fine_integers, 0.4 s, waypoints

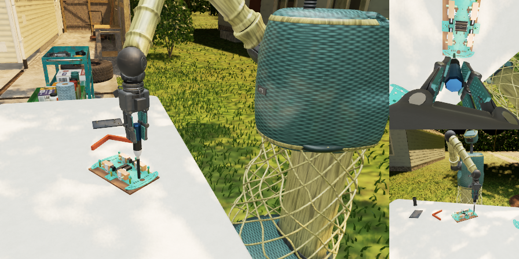R 677 57 201, -1 2 -100, -94 -34 0, 26. Base. Camera 777 937 599, -29 -87 -40, -95 31 3
67694,5728,20052,-25673,17918,285,2601,0,0,0

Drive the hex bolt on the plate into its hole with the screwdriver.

67693,5760,20432,-25672,17917,284,0,1,2,1
